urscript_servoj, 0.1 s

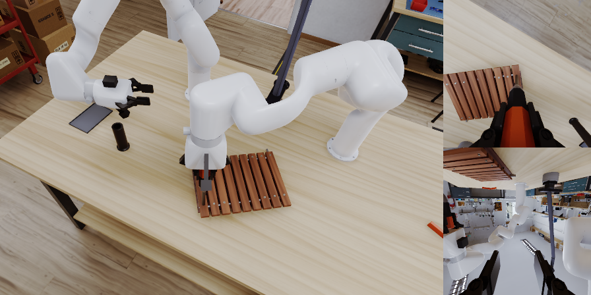R joints -44 29 12 108 41 123 32, 396 -353 248, -40 92 1, -92 -40 0, 52. L joints 17 36 30 70 -17 79 -106, 562 -48 238, -1 -1 -100, 47 -88 0, 30. Camera 958 134 887, -59 -21 -78, -42 90 8
servoj([-0.7655, 0.4976, 0.2121, 1.8797, 0.7088, 2.1534, 0.5544]) # right
rq_move(106) # right
servoj([0.2991, 0.6274, 0.5293, 1.2156, -0.2918, 1.3773, -1.8572]) # left
rq_move(168) # left

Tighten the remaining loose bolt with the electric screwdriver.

servoj([0.2952, 0.6262, 0.5289, 1.2356, -0.2924, 1.3576, -1.8557]) # left
rq_move(255) # left
